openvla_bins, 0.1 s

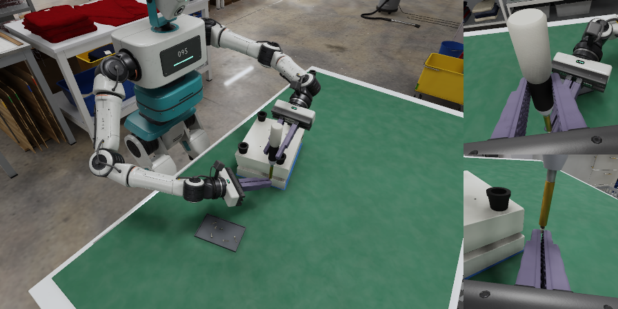R 119 96 963, 90 -4 44, 36 64 -68, 2. L 126 -6 866, -49 84 -23, -84 -37 40, 29. Base. Camera 840, 0 -73 -68

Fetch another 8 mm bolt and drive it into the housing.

128 126 127 130 133 123 11 128 128 128 128 128 128 0 128 128 128
